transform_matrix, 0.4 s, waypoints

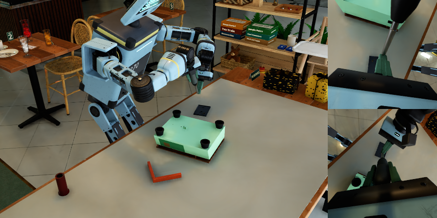R 437 2 278, 0 50 -87, 73 59 34, 32. L 439 88 151, 0 -52 -86, -100 0 0, 0. Base. Camera 1046 -1544 1060, -39 77 -51, 90 44 -4
right matrix: -0.679 0.734 0.004 0.437 0.637 0.587 0.499 0.002 0.364 0.342 -0.866 0.278; gripper: 0.032
left matrix: -0.001 -1.000 -0.002 0.439 -0.856 0.001 -0.517 0.088 0.517 0.001 -0.856 0.151; gripper: 0.000
base: 0.000 0.000 0.000

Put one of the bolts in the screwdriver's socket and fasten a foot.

right matrix: -0.422 0.906 0.005 0.438 0.783 0.362 0.506 0.002 0.457 0.218 -0.863 0.279; gripper: 0.000
left matrix: -0.003 -1.000 -0.005 0.439 -0.855 0.005 -0.518 0.088 0.518 0.003 -0.855 0.151
